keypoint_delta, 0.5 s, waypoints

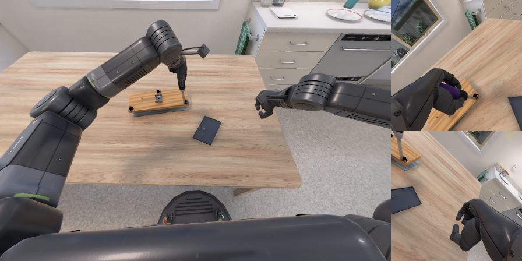R 260 416 351, 0 100 0, -6 0 100, 2, tips 18 34 107, 18 60 108, 7 43 74, -10 40 66, -21 39 60. L -56 358 478, 1 100 3, -6 3 -100, 21, tips 17 -28 123, 23 -63 125, 5 -66 125, -10 -44 56, -22 -42 51. Base. Head -3 53. Camera 559, 0 84 54, 100 0 0

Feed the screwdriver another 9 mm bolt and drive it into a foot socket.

R500500501500500495500501504t500500500i499501500m500500499r500500500l500500501 L501511500499498511497500480t494472489i498514495m500517493r500500500l500500500 B500500500
